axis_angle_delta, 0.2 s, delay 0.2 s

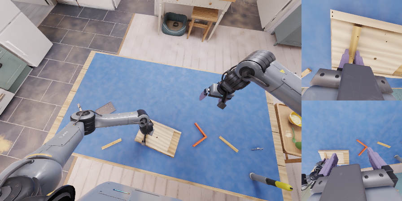R 512 -264 350, 0 -1 -100, 0 -100 1, 94. L 300 57 32, -1 0 -100, -18 -98 0, 20. Base. Camera 215 12 932, 35 8 -93, 21 -98 0

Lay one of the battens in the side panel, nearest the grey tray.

right position: 0.0 0.0 0.0
left position: -0.1 0.1 -0.3; gripper: 0.0
